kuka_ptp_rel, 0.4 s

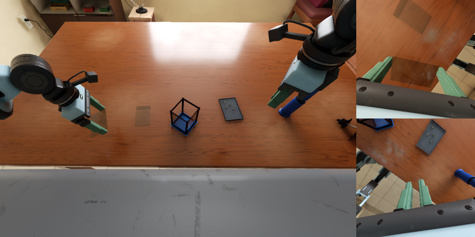R joints 150 56 -113 125 -74 84 12, 407 -250 992, 0 0 -100, 80 -61 0, 15. L joints 104 67 -87 119 91 -72 -17, 429 266 856, 0 -27 -96, -92 -37 11, 99. Torso joints 394. Base. Head 0 60. Camera 185 0 1281, 50 0 -87, 0 -100 0

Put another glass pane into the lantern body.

R: PTP_REL {A1 0.01, A2 0.10, A3 0.62, A4 -0.23, A5 0.85, A6 -0.79, A7 1.27}
L: PTP_REL {A1 1.06, A2 -2.34, A3 1.31, A4 0.63, A5 4.69, A6 3.67, A7 -26.42}
L: GRIP(84.9)
SET_torso({t1 -1.6})
